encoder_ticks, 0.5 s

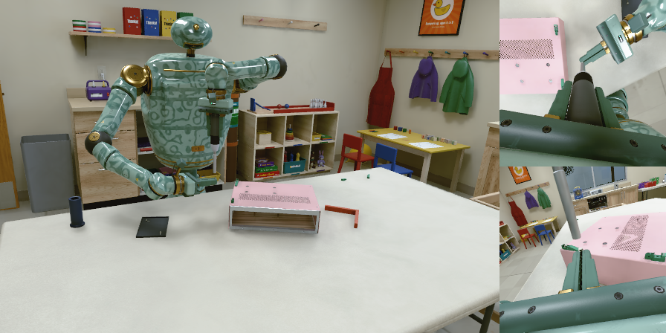R joints 42 37 -64 79 -47 64 -127, 443 -54 139, -3 100 -6, 100 3 1, 2. L joints 112 4 -97 87 137 -101 67, 440 -45 318, 1 -1 -100, -71 -70 0, 33. Torso joints 347. Base. Camera 1627 -563 600, -83 47 -30, 48 88 4
2527,2470,1319,2943,1508,2780,598,2,3319,2098,939,3037,3602,895,2811,33,347,0,0,2048

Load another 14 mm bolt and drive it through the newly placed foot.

2526,2471,1319,2944,1508,2780,598,4,3298,2104,930,3047,3572,912,2808,0,347,0,0,2048
